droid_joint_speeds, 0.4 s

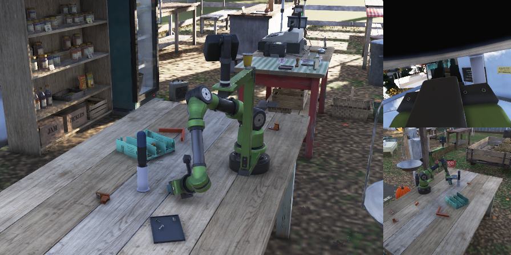R joints -56 61 34 95 -112 122 -57, 213 322 19, 67 -57 -48, 65 76 0, 17. Camera -346 1702 771, 32 -89 -33, -94 -34 1

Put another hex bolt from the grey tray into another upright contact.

[0.00, 0.00, 0.00, 0.00, 0.00, 0.00, 0.00, 1.00]
